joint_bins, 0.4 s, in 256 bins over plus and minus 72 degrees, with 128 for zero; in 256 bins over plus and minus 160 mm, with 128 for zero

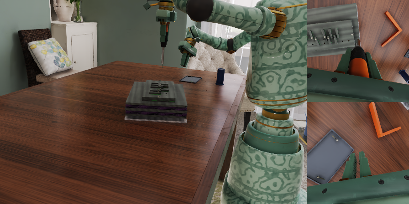R joints 58 39 -44 103 110 -98 -70, 517 -124 97, 4 57 -82, 53 68 50, 9. L joints 113 48 -82 99 147 -131 101, 516 249 269, 1 0 -100, 0 -100 0, 30. Torso joints 238. Base. Camera 107 1447 391, 33 -89 -31, -93 -36 4

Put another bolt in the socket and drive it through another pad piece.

135 133 116 132 128 104 109 22 120 147 135 132 127 122 116 0 131 128 128 128
